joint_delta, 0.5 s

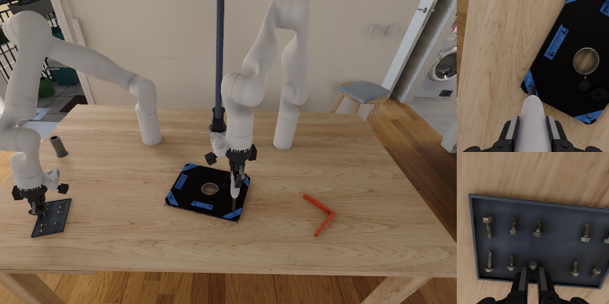R joints -41 49 -24 95 43 39 103, 529 -606 30, 7 -18 -98, 93 36 0, 10. L joints 33 34 5 80 -3 67 49, 510 72 204, -1 0 -100, -97 -24 1, 30. Camera 1072 28 783, -77 2 -64, 0 100 4

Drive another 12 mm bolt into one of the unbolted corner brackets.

R500500500500500500500490 L500502500501500497500470
